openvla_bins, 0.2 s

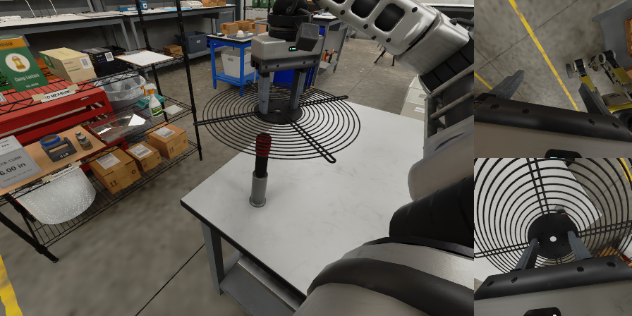R 85 -109 416, 1 77 64, -95 21 -24, 57. L -427 189 123, 0 77 64, 99 -10 11, 110. Base. Head -39 40. Camera 1230, 0 -77 -64

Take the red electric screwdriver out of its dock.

114 138 116 128 91 97 158 128 128 128 128 128 128 254 128 128 128 128 128
